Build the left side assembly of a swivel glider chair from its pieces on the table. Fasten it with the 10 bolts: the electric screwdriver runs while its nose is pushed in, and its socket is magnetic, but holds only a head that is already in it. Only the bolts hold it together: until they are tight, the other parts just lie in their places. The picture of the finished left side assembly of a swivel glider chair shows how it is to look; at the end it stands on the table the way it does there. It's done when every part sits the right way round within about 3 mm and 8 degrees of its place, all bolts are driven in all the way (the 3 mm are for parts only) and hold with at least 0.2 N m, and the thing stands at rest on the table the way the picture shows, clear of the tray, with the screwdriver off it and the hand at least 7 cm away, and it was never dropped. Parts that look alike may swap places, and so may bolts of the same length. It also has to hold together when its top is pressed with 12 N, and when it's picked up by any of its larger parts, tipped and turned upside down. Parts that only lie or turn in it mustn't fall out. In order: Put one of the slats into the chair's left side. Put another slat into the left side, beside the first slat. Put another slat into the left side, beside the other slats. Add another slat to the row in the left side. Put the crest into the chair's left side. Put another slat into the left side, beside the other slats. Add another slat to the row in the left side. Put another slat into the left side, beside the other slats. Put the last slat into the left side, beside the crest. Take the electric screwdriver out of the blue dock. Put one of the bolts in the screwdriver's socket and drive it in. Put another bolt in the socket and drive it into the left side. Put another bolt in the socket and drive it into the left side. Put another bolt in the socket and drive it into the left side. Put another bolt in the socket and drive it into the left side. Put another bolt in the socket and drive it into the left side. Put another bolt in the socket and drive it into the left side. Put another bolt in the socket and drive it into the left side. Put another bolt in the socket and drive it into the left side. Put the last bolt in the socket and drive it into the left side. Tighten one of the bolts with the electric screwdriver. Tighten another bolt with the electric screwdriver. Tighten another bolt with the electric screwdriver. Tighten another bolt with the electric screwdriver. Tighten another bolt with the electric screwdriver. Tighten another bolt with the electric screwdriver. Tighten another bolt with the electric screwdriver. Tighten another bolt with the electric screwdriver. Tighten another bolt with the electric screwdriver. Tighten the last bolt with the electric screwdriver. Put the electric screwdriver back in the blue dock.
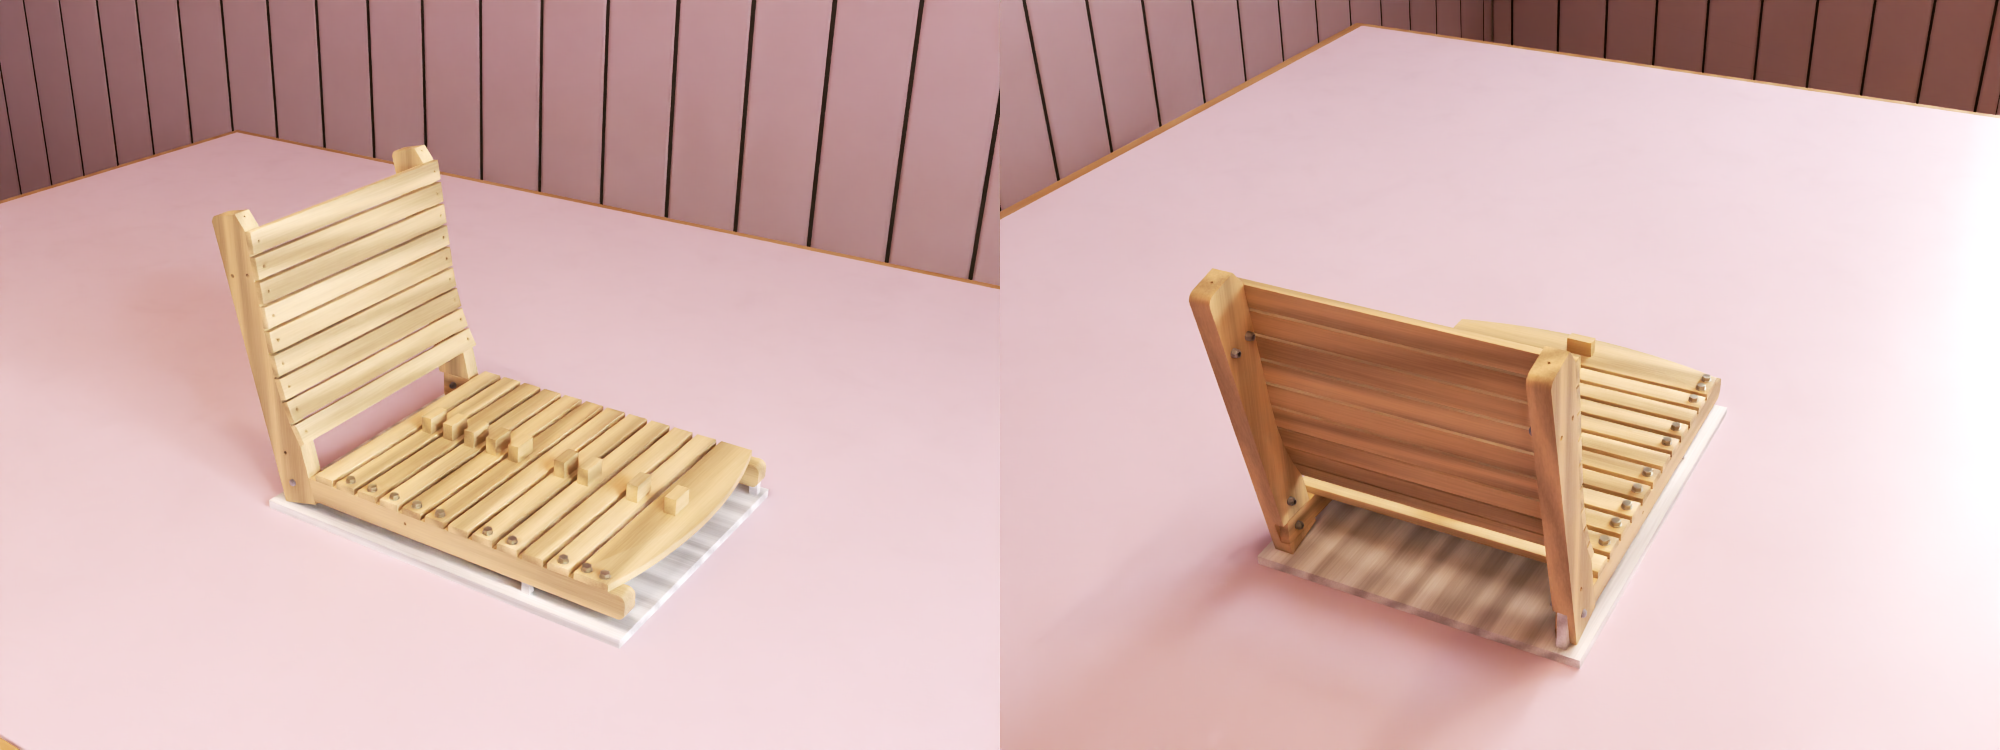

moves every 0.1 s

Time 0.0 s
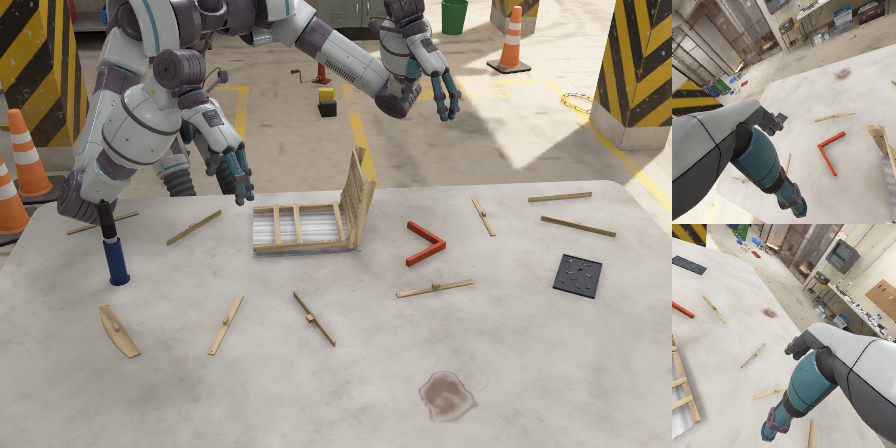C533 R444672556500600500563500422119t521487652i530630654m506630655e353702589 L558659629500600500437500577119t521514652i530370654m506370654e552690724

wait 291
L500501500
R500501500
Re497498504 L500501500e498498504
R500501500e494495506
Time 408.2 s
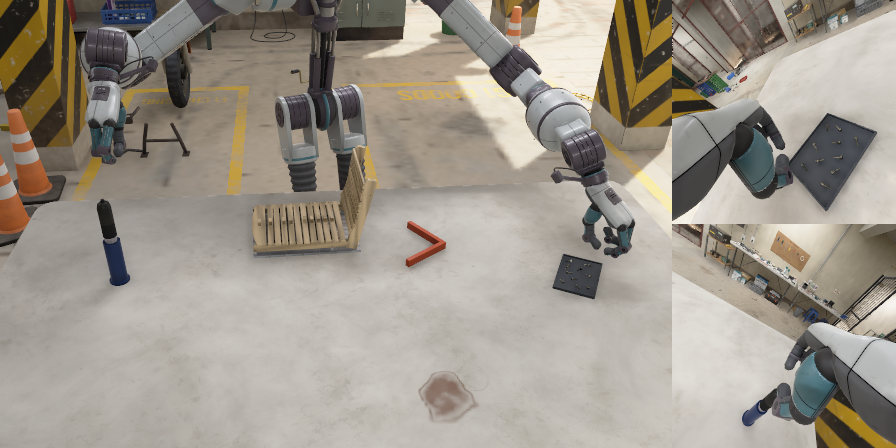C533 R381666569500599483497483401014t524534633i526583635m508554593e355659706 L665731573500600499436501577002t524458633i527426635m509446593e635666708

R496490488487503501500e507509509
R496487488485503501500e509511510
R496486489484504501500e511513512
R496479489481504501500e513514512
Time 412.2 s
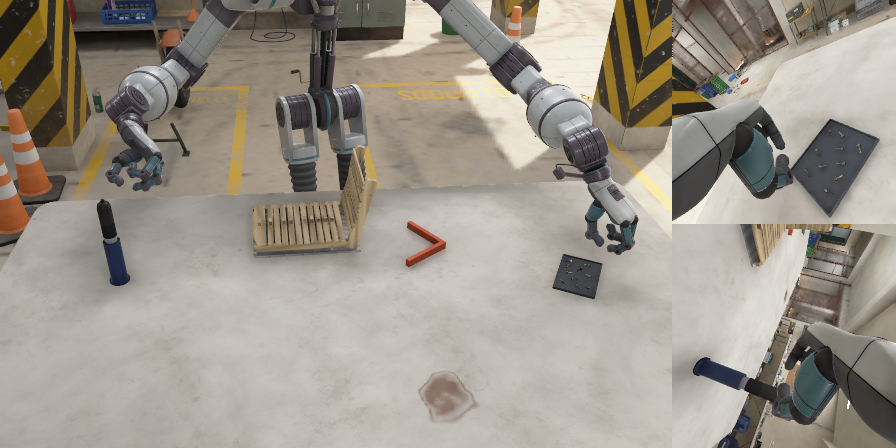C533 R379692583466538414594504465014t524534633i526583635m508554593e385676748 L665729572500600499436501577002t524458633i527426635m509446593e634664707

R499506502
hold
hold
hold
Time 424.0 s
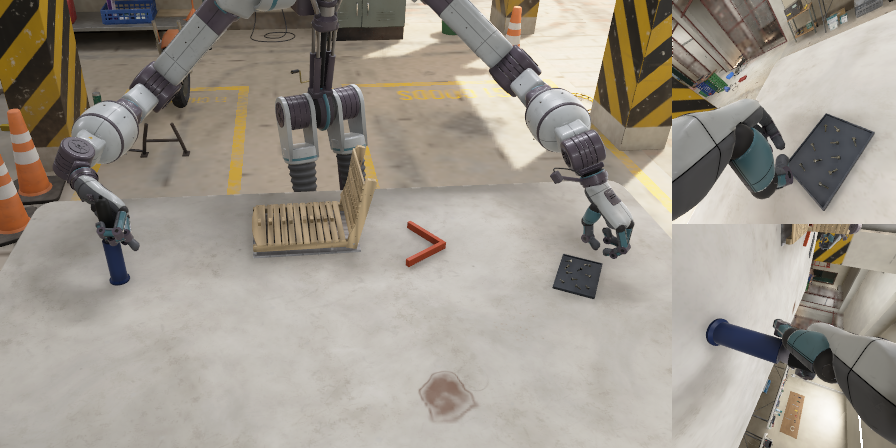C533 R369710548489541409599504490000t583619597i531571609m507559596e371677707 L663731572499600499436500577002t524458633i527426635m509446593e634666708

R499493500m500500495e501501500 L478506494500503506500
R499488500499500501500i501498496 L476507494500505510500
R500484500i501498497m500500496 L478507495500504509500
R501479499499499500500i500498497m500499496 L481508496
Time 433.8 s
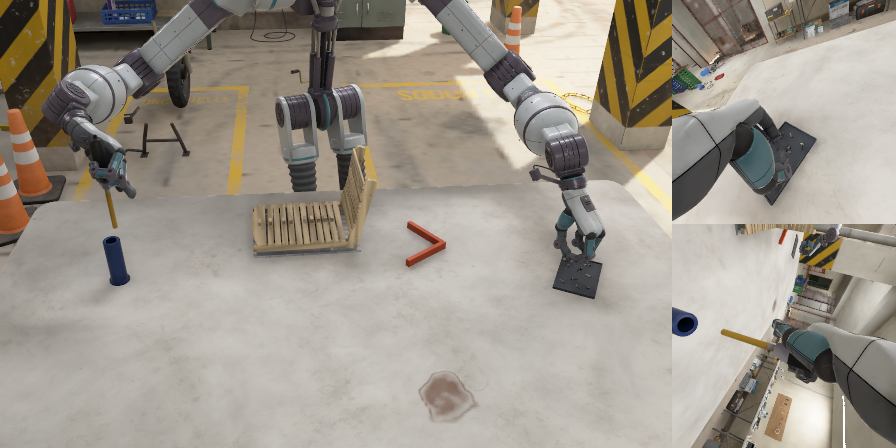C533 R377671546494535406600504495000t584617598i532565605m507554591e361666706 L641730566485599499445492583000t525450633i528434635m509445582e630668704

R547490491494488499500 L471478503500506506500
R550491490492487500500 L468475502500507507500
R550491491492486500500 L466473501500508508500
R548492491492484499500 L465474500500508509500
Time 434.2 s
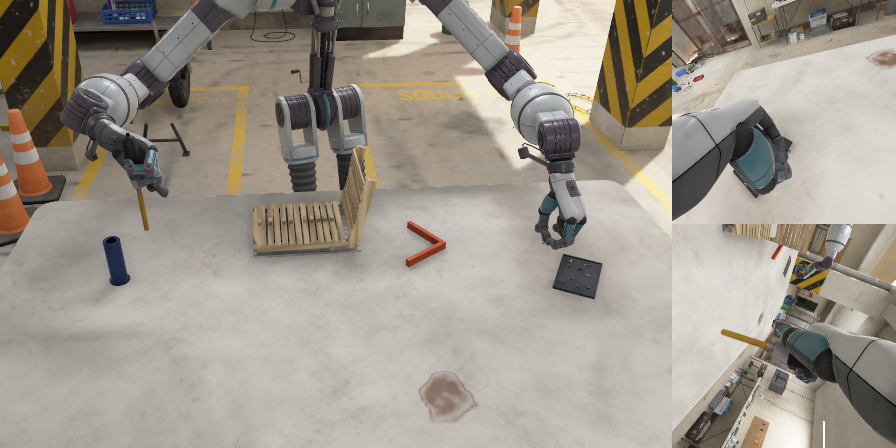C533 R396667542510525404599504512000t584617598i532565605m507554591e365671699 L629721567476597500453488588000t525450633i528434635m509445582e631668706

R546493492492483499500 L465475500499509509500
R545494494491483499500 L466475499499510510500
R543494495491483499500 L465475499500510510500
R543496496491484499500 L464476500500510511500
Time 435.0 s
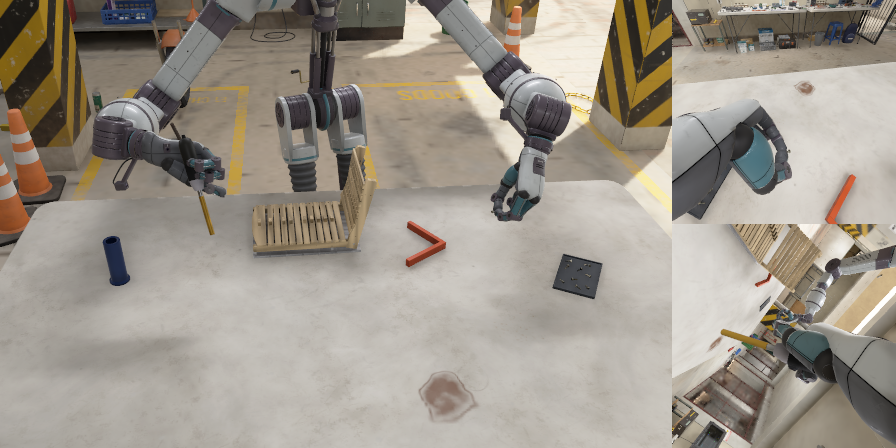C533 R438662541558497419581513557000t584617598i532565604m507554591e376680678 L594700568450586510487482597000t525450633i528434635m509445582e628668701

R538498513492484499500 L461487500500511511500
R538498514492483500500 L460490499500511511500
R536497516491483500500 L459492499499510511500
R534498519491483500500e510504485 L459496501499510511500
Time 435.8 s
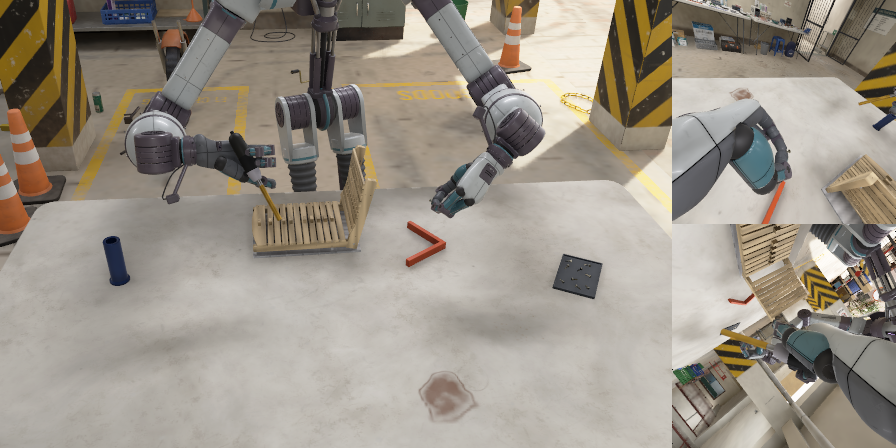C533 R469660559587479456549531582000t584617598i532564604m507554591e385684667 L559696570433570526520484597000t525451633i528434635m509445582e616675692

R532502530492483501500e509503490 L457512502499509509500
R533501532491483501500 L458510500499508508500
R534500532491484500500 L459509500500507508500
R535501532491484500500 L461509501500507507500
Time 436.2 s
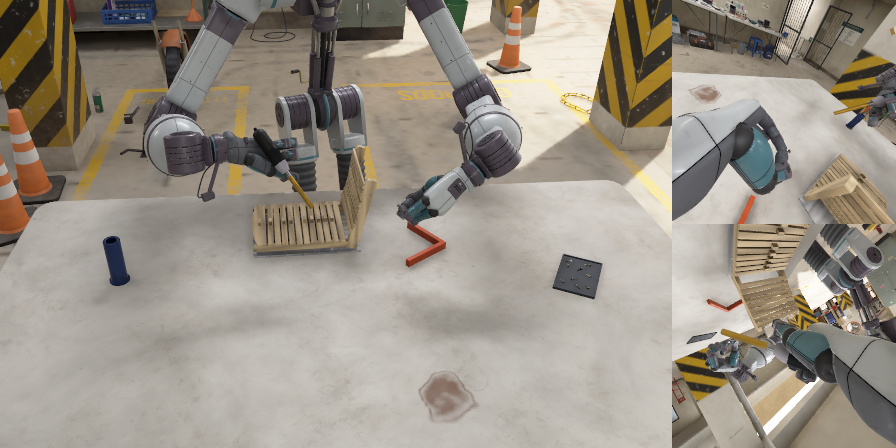C533 R486661575595474484526543586000t584617598i532564604m507554591e390686663 L538701571428560535536489593000t525451633i528434635m509445582e605680688

R535502531492485500500 L463508502499506506500
R534503529493487501500e514505492 L466507501499504505500
R531505525494490501500 L470506502500503503500
R527504520496493501500 L475502503500502502500
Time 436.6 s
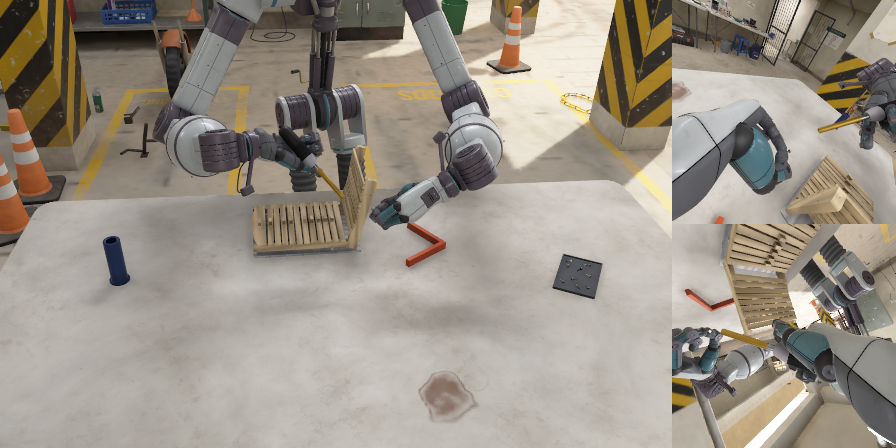C533 R500662588596473503512552585000t584617598i532564604m507554591e396688660 L524703572427556539542492590000t525451633i528434635m509445582e596683685

R522507512498496501500 L482500503
R516510504 L486497504
R510508500 L491495503
L495497502
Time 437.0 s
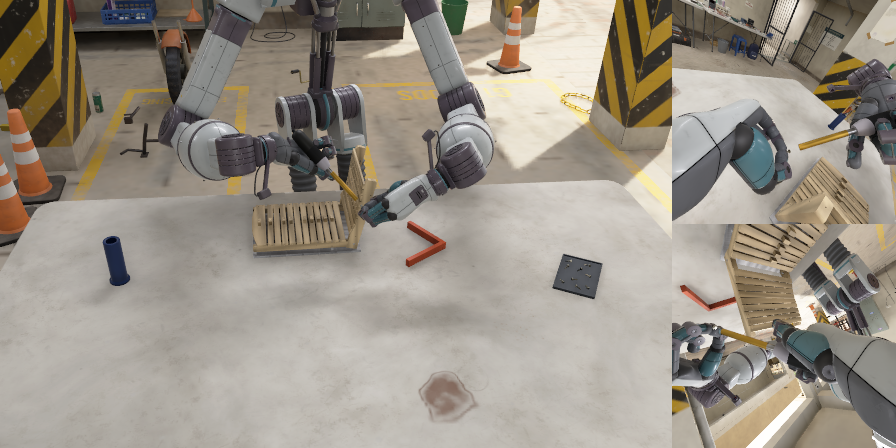C533 R506666590596473506510553585000t584617598i532564604m507554591e399690660 L519702573427555539542492590000t525451633i528434635m509445582e594684685

L498499501
L499499501
L499499500
hold
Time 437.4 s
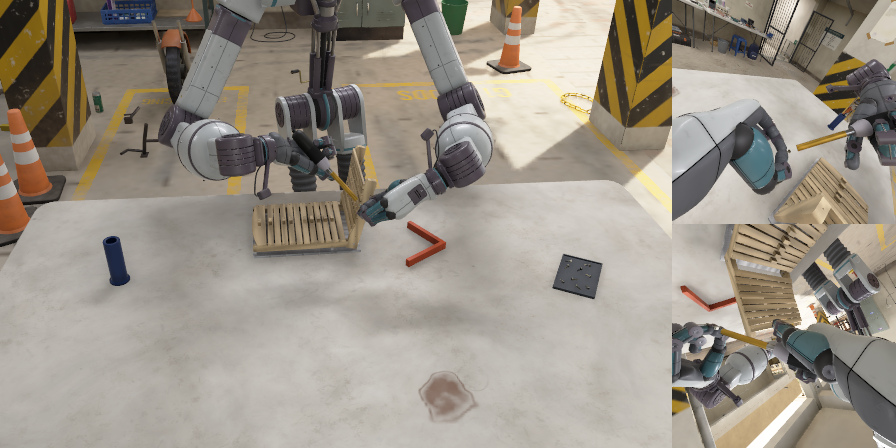C533 R506666590596473506510553585000t584617598i532564604m507554591e399690660 L518702573427555539542492590000t525451633i528434635m509445582e593684685

Lt499498500
hold
R500499500499500501500
hold
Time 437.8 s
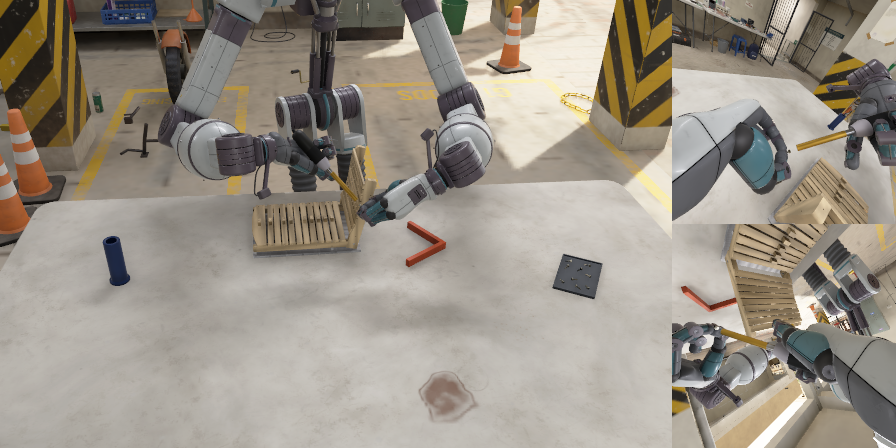C533 R506666590596474506509553584000t584617598i532564604m507554591e399690660 L518702573427555539542492590000t524450633i528434635m509445582e593684685

hold
R500500500
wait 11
Lt501498500
hold
Lt501498499
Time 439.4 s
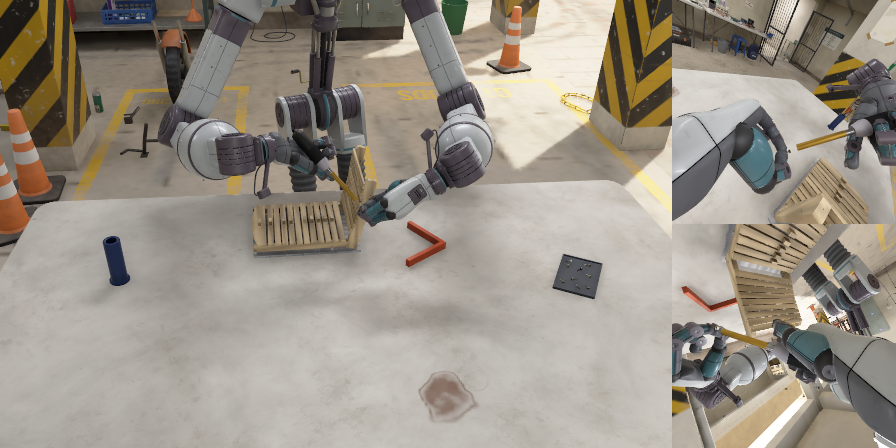C533 R506666590596474506509553584000t584617598i532564604m507554591e399690659 L518702573427555539542492590000t524450633i528434635m509445582e593684685

hold
hold
hold
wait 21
L500499500499501502500m500500501
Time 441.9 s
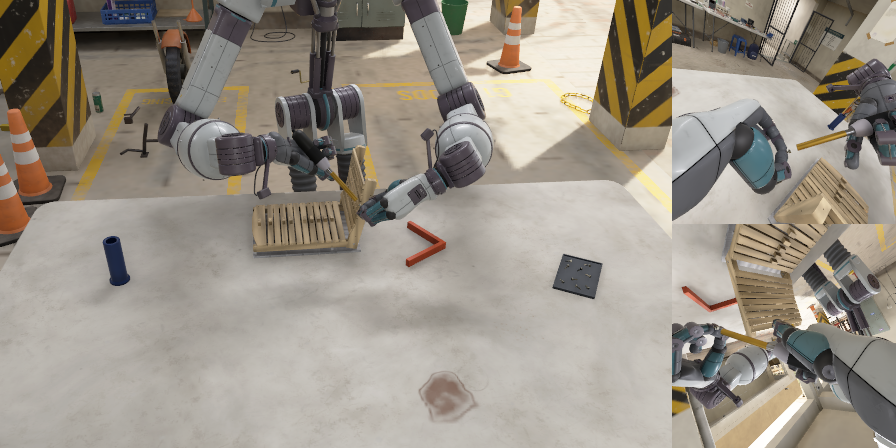C533 R506666590596474506509553584000t584617598i532564604m507554591e399690659 L518702573426555539542492590000t524450633i528434635m509445582e593684685

L499498500499503506500
L499497500498504508500
L498496499498504509500m500500501
L497496500499503507500
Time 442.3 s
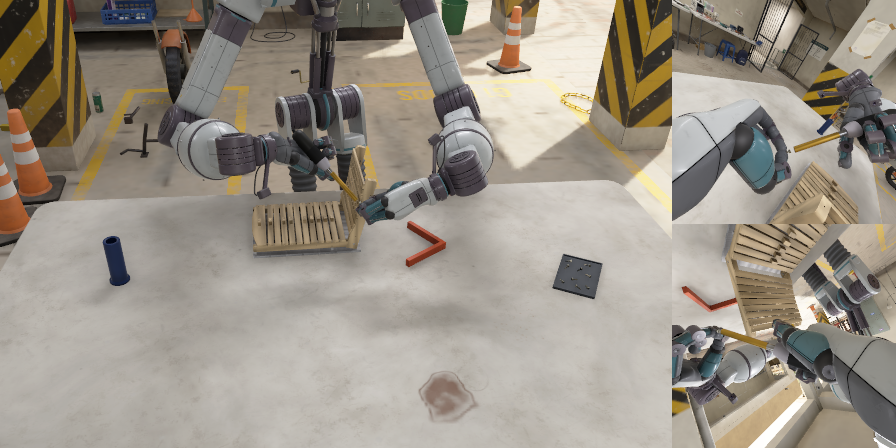C533 R506666590596474506509553584000t584617598i532564604m507554591e399690659 L517700573423547542548500588000t524450633i528434635m509445583e590685684

L497498501
L498498501m500500501
L497498502
L498498502
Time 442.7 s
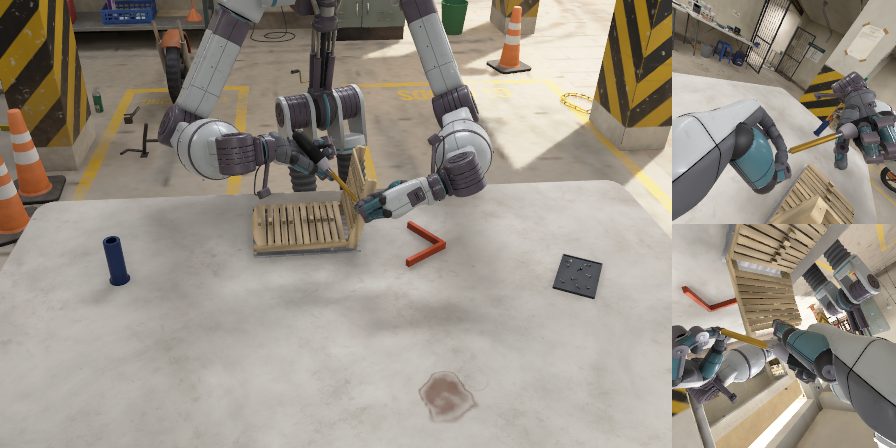C533 R506666590596474506509553584000t584618598i532564604m507554591e399690659 L516699574422546542548501588000t524450633i528434635m509445584e589685684

L498499502
Rm500500495 L497498502
L497498501
L498499500
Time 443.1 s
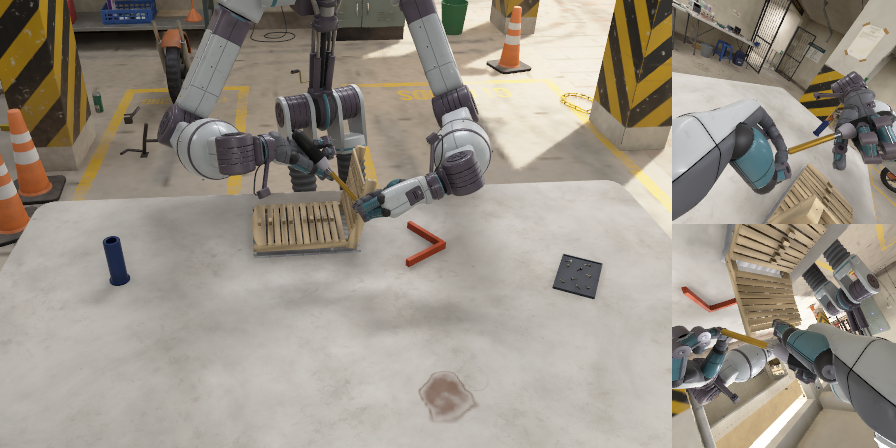C533 R506666590596474506509553584000t584618598i532564604m507553591e399690659 L516698574422546542548500588000t524450633i528434635m509445584e589686684

Rm500501495
L498500501
hold
L498500500499500499500
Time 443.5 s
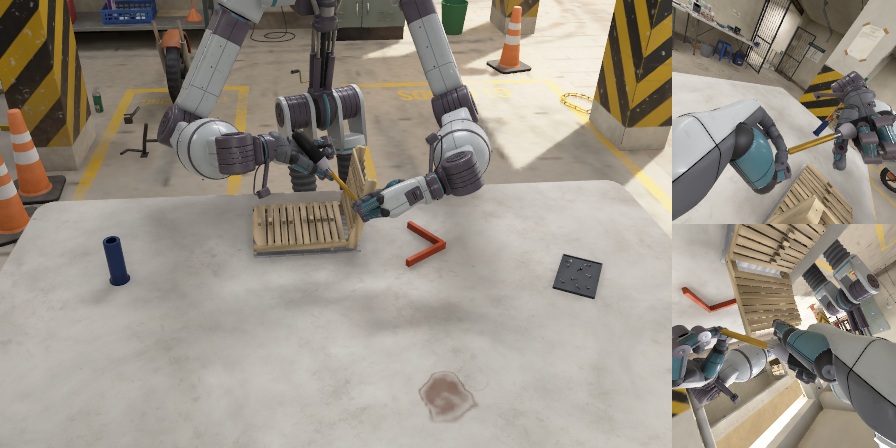C533 R506666590596474506509553584000t584618598i532564604m507553591e399690660 L515699574422546542548500588000t524450633i528434635m509445584e589686684

L499500500498500498500
L499498501497500495500
Ri500498496 L499497501495500491500
L498495501493500488500
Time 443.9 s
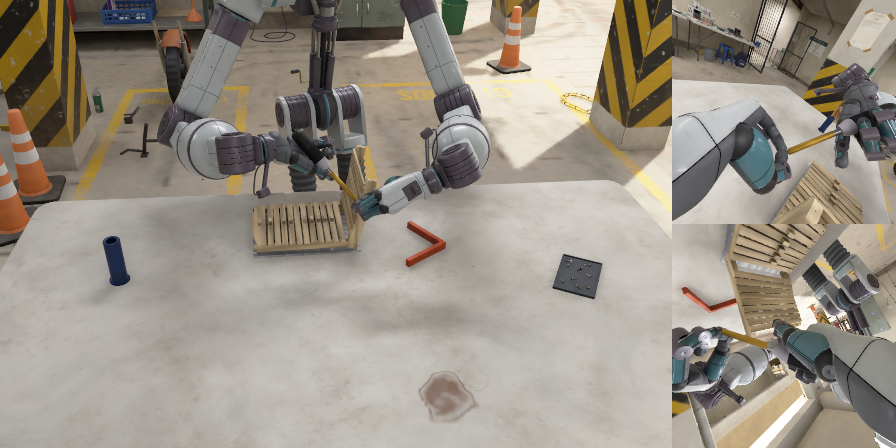C533 R506666590596474506509553584000t584618598i532564604m507553591e399690660 L515699574427556539548501588000t524450633i528434635m509445584e591685685

L498495501493500486500e515492498
L498494501494500489500
Ri500498495 L498495501496500493500
Rm500501495 L497496501498500496500
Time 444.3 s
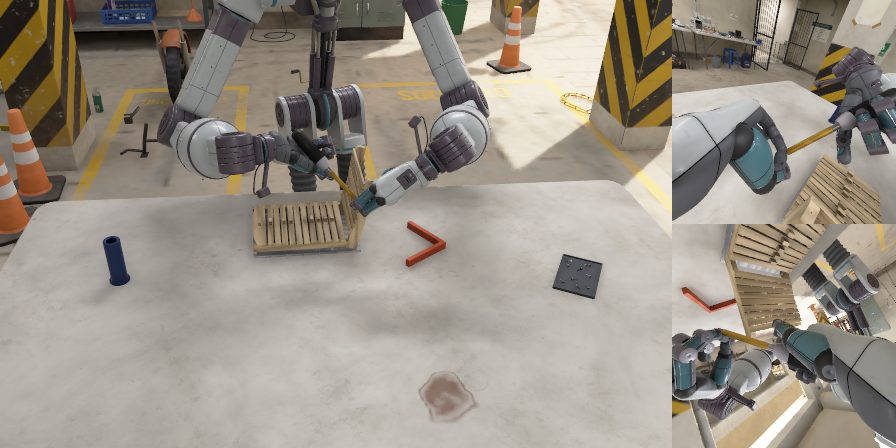C533 R506666590596474506509553584000t584618598i532564604m507553591e399690659 L515698574436569535548500588000t523450633i528434635m509445584e595683684

L498495501
L498496501
Rm500501495 L497497500
hold
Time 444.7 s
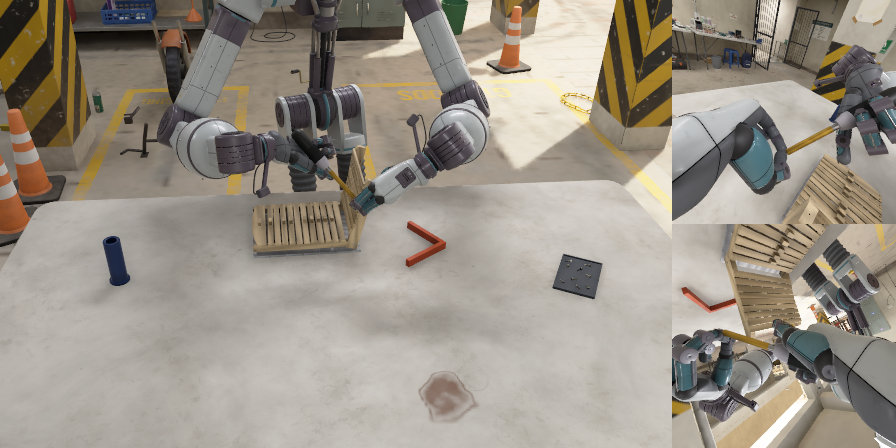C533 R506665590597475505509553584000t584618598i532563604m507552590e399690659 L515697574437569535548500588000t523450633i528434635m509445584e596682684

hold
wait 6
L500498500m500500499
L502500499i501503498
L504501498i500502499
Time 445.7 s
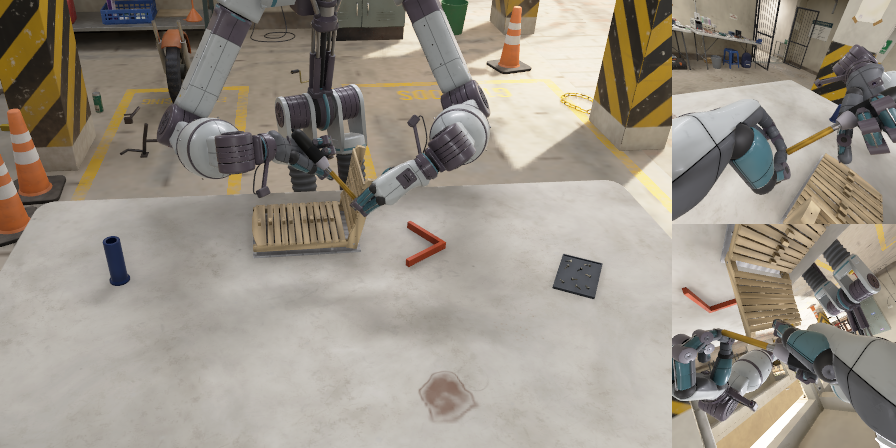C533 R506666590597474506509553584000t584618598i532563604m507552590e399690659 L515698574437569535548500588000t523450633i528434635m509445583e596682684

L504502498t502499500i500501499
L506504497m500500502
Rm500501494 L508507496t501500500m500500503
L507506496m500500503
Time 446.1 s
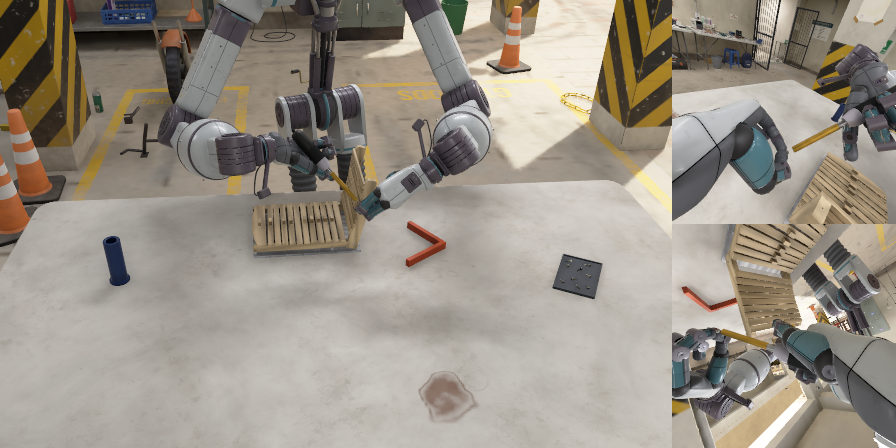C533 R506666590596474506509553584000t584618598i532563604m507552590e399690659 L518700572437569534548501588000t524450633i528434635m509445586e596682684

Li500501500m500500503
L501501500
Lm500500502
hold
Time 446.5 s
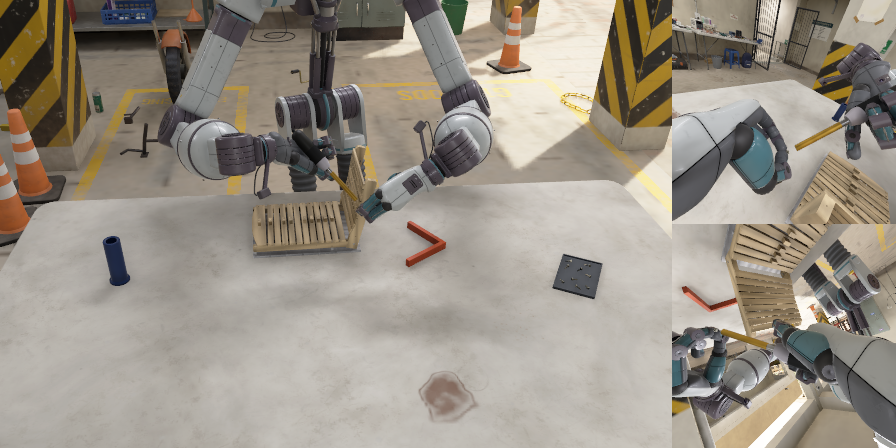C533 R506666590596474506509553584000t584618598i532563604m507552590e399690659 L519700572437569534548501588000t524451633i528434635m509445588e596682683

Li500500499m500500501
Lm500500501
hold
hold
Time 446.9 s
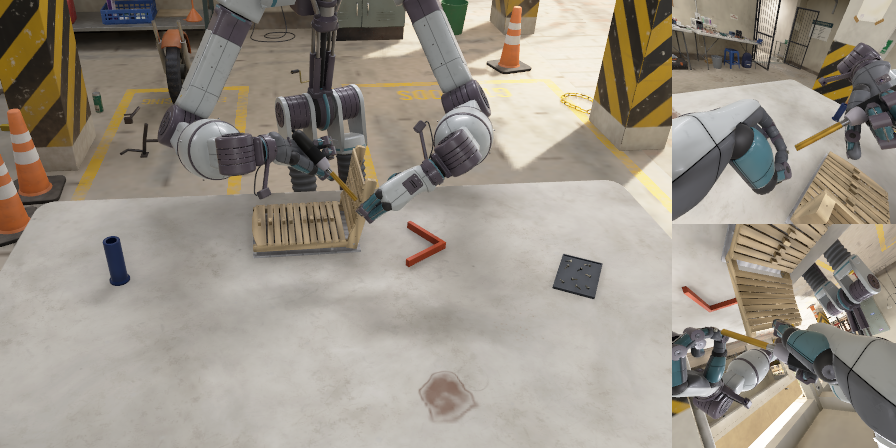C533 R506666590596474506509553584000t584618598i532563604m507552590e399690659 L519700572437569534548501588000t524451633i528433635m509446589e596682683

hold
Lm500500501
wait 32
Li500500501
L500500500501500501500t500498499i500501500
L499499501505498503500t501496498i501504498m500500498
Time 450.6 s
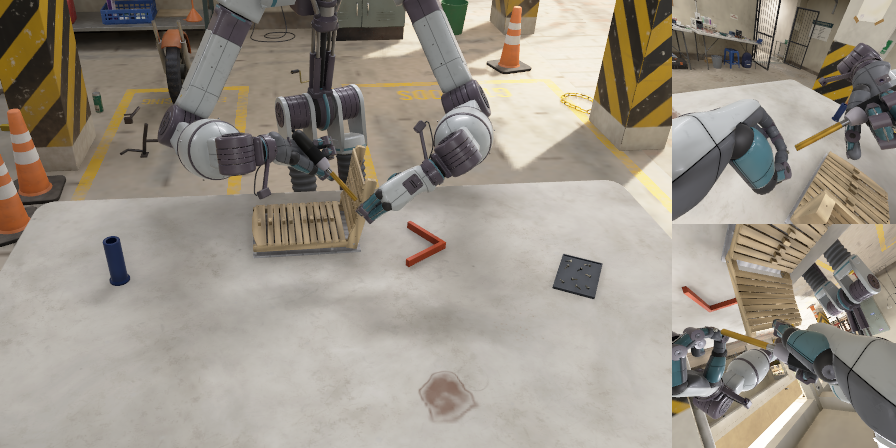C533 R506666590596474506509553584000t584618598i532563604m507552590e399690659 L519700572436569535548500588000t524450633i528433635m509446590e596682683

L498500502508497505500t501495497i501505497m500500496
L498500502509497506500t501496498i501504498
L498500501509497506500t501495498i501505498m500500496
L499500501509496505500t500498499i500503499m500500496
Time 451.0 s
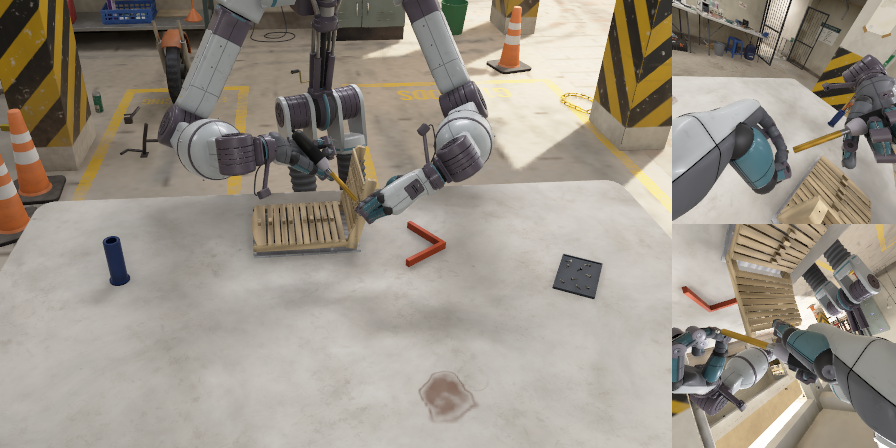C533 R506666590596474506509553584000t584618598i532563604m507552590e399690659 L517700573429558540544493589000t524450633i528434635m509445586e594683683

L499499502508497505500
L498498502
L497498502t501497499
L498498501m500500501
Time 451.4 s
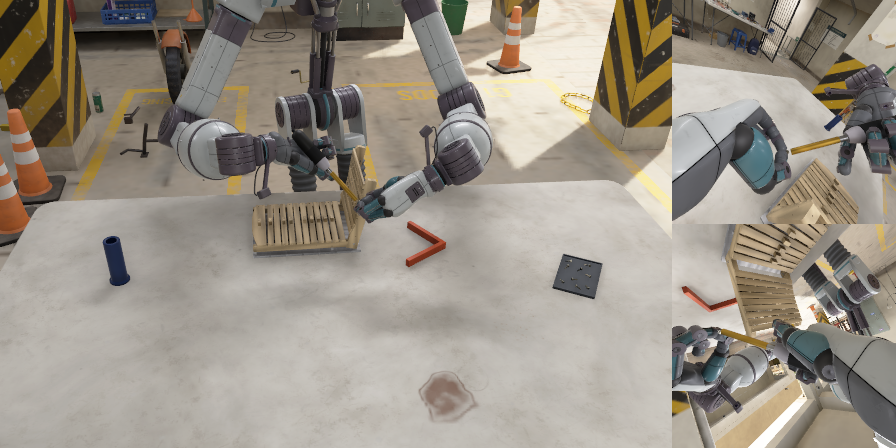C533 R506666590596474506509553584000t584618598i532563604m507552590e399690659 L516699574426552542542488590000t524450633i528434635m509445583e593684684

L499498501
L499498502
L499499502
L499499500
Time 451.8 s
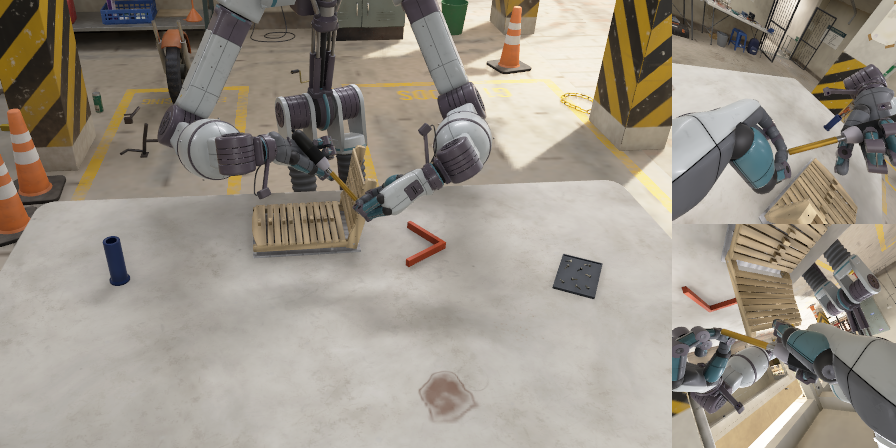C533 R506666590596474506509553584000t584618598i532563604m507552590e399690659 L516698574426552542542488590000t524450633i528434636m509445584e593684684

L498499499
L498500501
L499501502
L499501501
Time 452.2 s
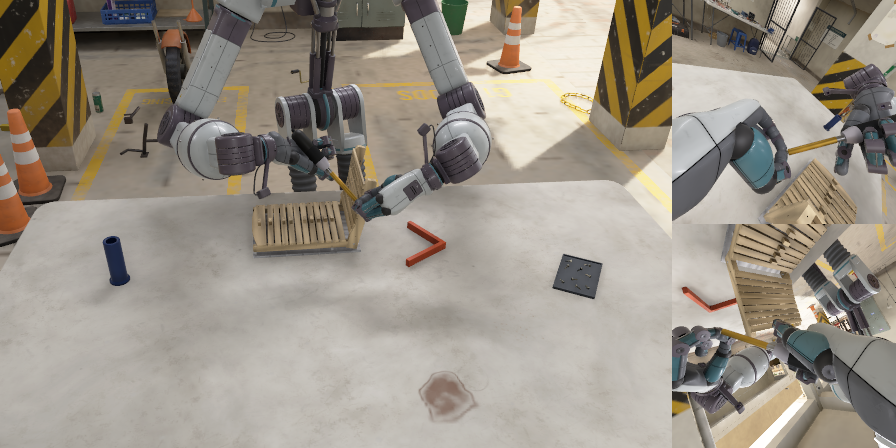C533 R506666590596474506509553584000t584618598i532563604m507552590e399690659 L516698574426552542542488590000t524450633i528434636m509445584e593684684

L499500500500499499500
L499500500499499498500
L499500500497500496500
L499498500495500492500
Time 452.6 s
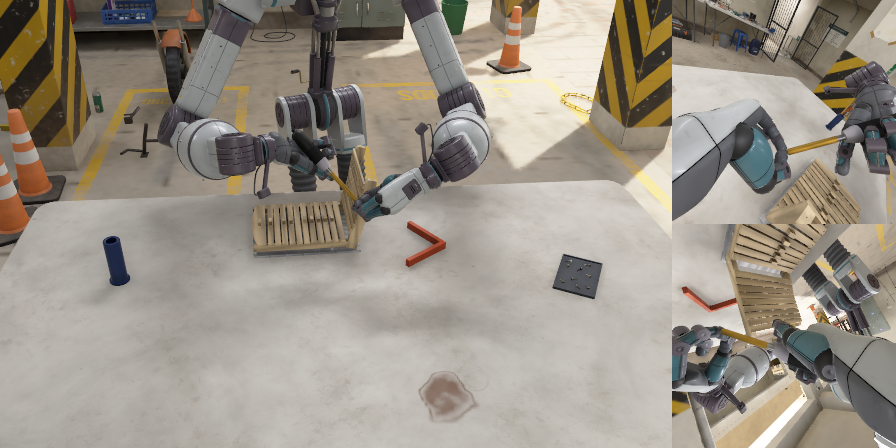C533 R506666589596474506509553584000t584618598i532563604m507552590e399690659 L515699574427554541542488590000t524450633i528434636m509445584e594684685

L499496500494500488500
L498495501493500487500
L498494502494500488500
L497494502496500492500
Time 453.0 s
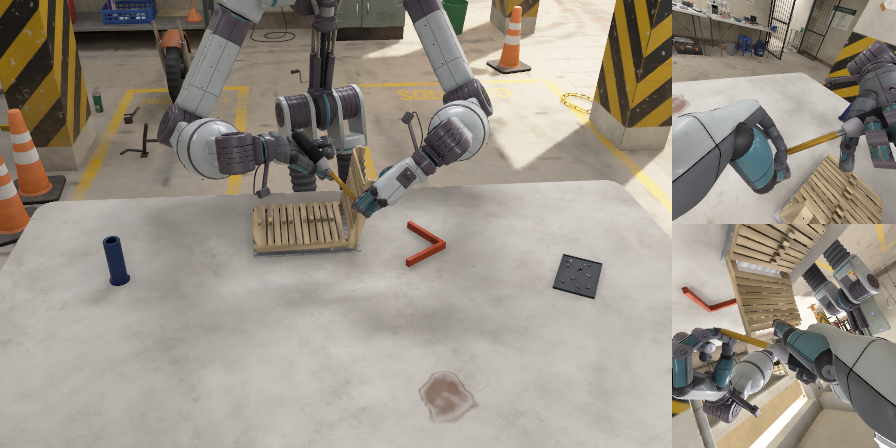C533 R506666590596474506509553584000t584618598i532563604m507552590e399690660 L515698574439571535539490591000t523450633i528434636m509445584e598681684

L497495502497501496500
L497496502
L498495502500500500500
L497497501
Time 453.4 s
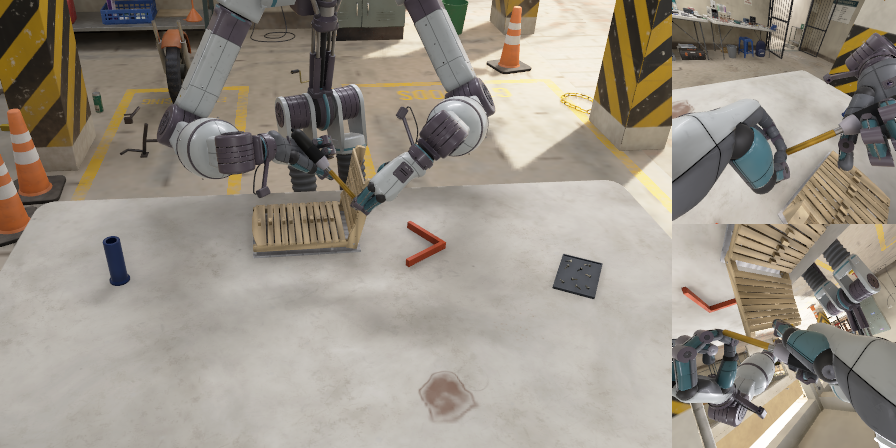C533 R506665590596474506509553584000t583618598i532563604m507552590e399690659 L515697575441574533539490591000t522449633i527434636m509445584e599681684

Li501504497
Lt504495498i501506497m500500498
L498497500i501506497m500499497
Lt503495497
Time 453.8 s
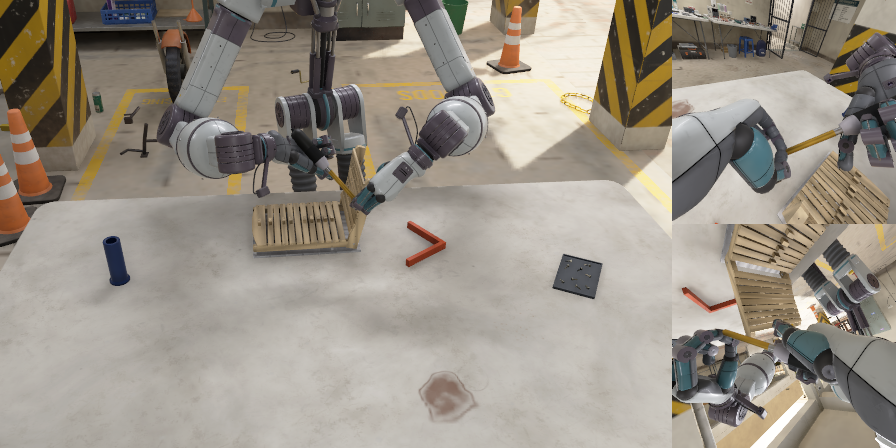C533 R506665590597475505509553584000t583618598i532563604m507552590e399690659 L515697575441574533539490591000t524449633i527434636m509445582e599681684

L498497501m500499498
Lt502494497m500500498
Li501507496
hold
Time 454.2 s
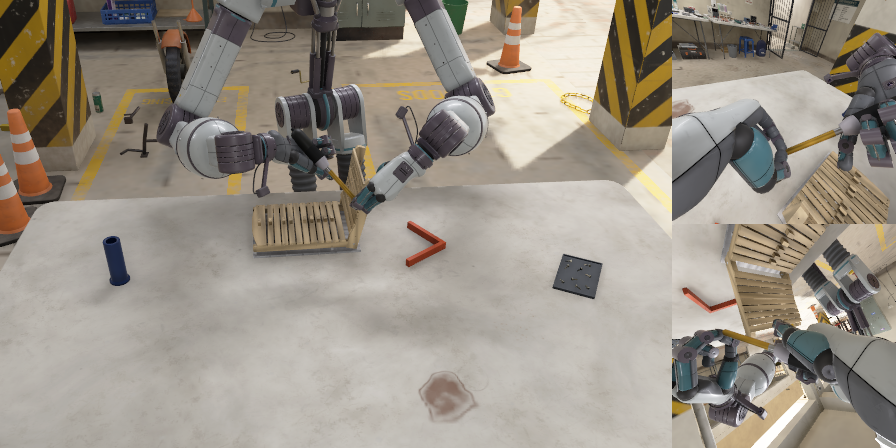C533 R506665590597475505509553584000t583618598i532563604m507552590e398690659 L515697575441574533539490592000t524449633i527433637m509444579e599681684

L499499500t502496498i501506496
L501501499t502497499i501505497
L503502499t502498499i501504497m500500502
L503502499t502499499m500500503
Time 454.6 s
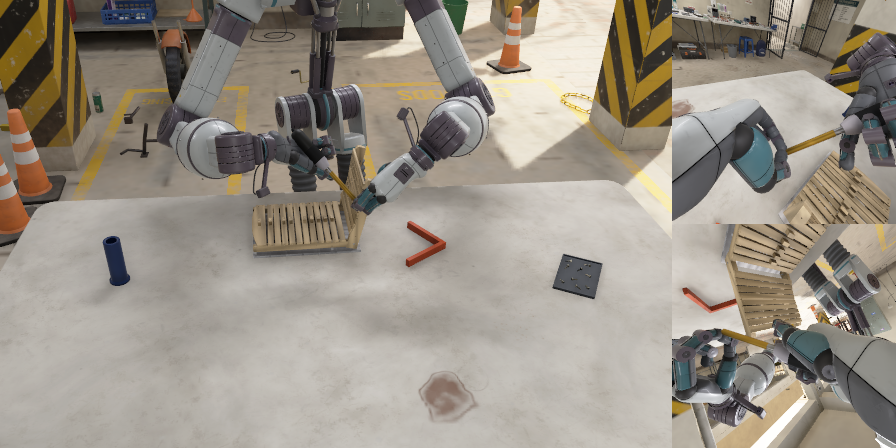C533 R506666590597474506509553584000t584618598i532563604m507552590e399690659 L516697574441574533539490591000t524449633i527433637m509445580e599681684

L505504498t501499499i501503498m500501504
L507507496m500501504
L507507496i500502499m500501504
Lm500500504
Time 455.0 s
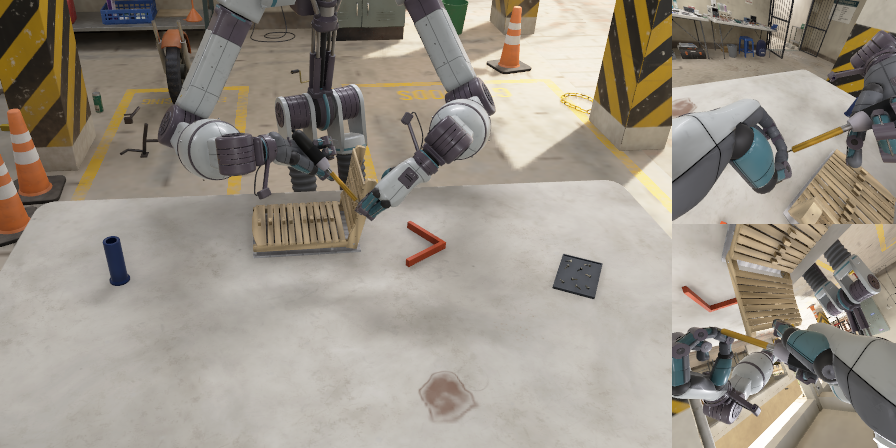C533 R506666589596474506509553584000t584618598i532563604m507552590e399690659 L518700573441574533539490591000t525450633i528435635m509446585e599681684

L500501499
Lm499500502
Lm499500502
hold
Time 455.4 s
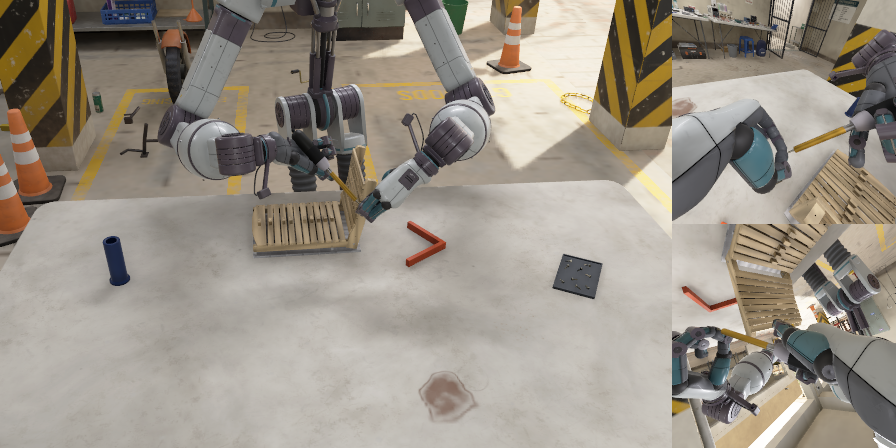C533 R506666590596474506509553584000t584618598i532563604m507552590e399690659 L518700573441574533539490591000t525450633i528435635m508446589e599681683

L501501500t500499500i500499500m500500502
L502502499m500500502
L505502498t500503500i500496500m500500503
L507501496t500508500i499493500m500500503
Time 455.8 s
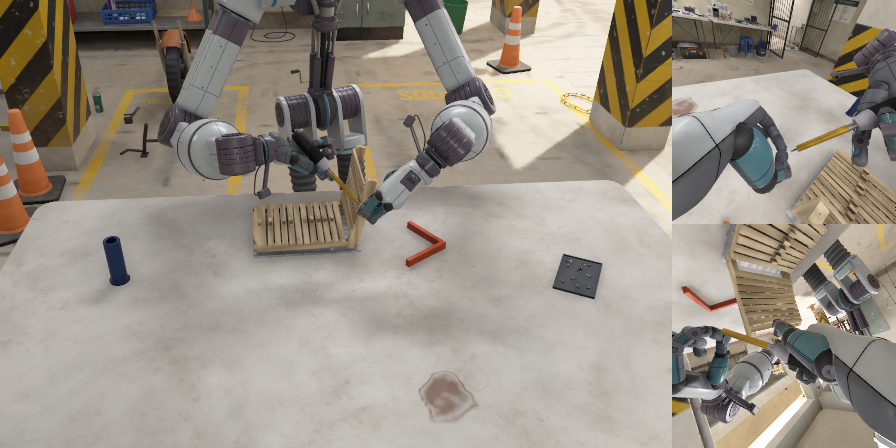C533 R506666590596474506509553584000t584618598i532563604m507552590e399690659 L520701572441574533539490591000t525451633i528432635m508446591e599680683

L506500497i499493500
L503500498i499495500
hold
hold
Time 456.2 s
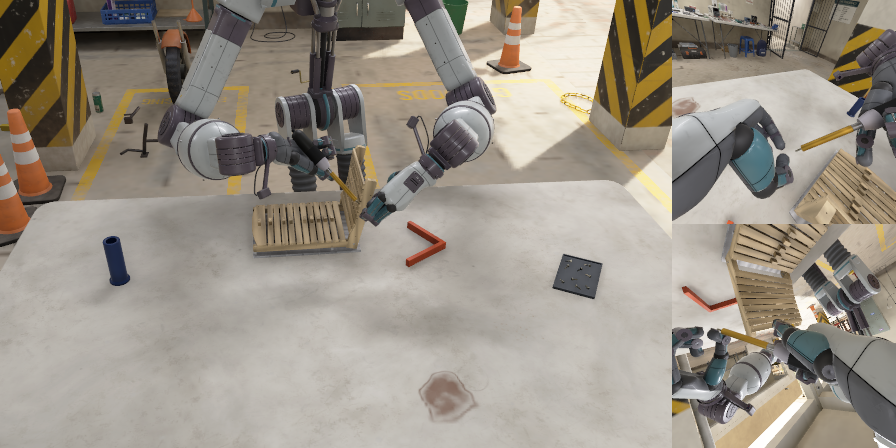C533 R506666590596474506509553584000t584618598i532563604m507552590e399690659 L521701571441574533539490591001t525457633i527426635m508446593e599680683

hold
hold
hold
hold
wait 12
